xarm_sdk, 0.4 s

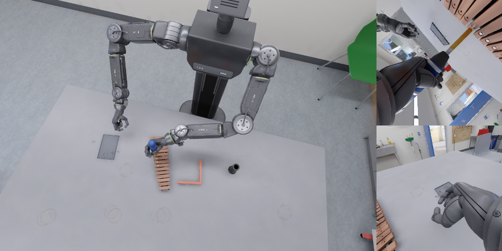R 443 -396 97, 40 61 -68, 78 -62 -10, 3, tips 15 28 91, 15 51 92, 5 37 62, -8 34 56, -18 33 50. L 564 -192 161, 97 -20 -14, 23 95 23, 0, tips 14 -48 101, 18 -59 104, 4 -34 103, -10 -49 102, -23 -48 90. Base. Camera 770 12 1137, -40 -6 -92, -26 96 5
right.set_servo_cartesian([443.4, -395.5, 97.2, -171.7, -46.5, 45.6])
right.set_gripper_position(35)
right.move_thumb(15.0, 28.0, 90.7)
right.move_index(15.3, 51.0, 91.9)
right.move_middle(5.4, 36.9, 62.0)
right.move_ring(-8.0, 33.6, 55.5)
right.move_little(-18.3, 32.9, 50.1)
left.set_servo_cartesian([564.0, -191.6, 161.5, 121.2, 74.7, 108.5])
left.set_gripper_position(0)
left.move_thumb(14.0, -47.9, 100.6)
left.move_index(18.2, -59.1, 103.6)
left.move_middle(3.7, -33.7, 102.7)
left.move_ring(-10.3, -49.0, 102.4)
left.move_little(-22.9, -47.5, 90.4)
base.move(0.0, 0.0, 0.0)

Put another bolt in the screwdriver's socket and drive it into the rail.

right.set_servo_cartesian([443.2, -395.5, 97.3, -171.9, -46.6, 45.8])
right.set_gripper_position(28)
right.move_middle(5.4, 36.9, 62.1)
right.move_ring(-8.1, 33.6, 55.6)
right.move_little(-18.2, 32.9, 50.2)
left.set_servo_cartesian([564.2, -191.6, 159.1, 122.1, 74.6, 109.4])
left.move_thumb(13.3, -59.1, 94.4)
left.move_index(17.5, -55.8, 103.6)
left.move_middle(4.7, -29.4, 100.5)
left.move_little(-22.7, -46.9, 90.4)
base.move(0.0, 0.1, 0.0)
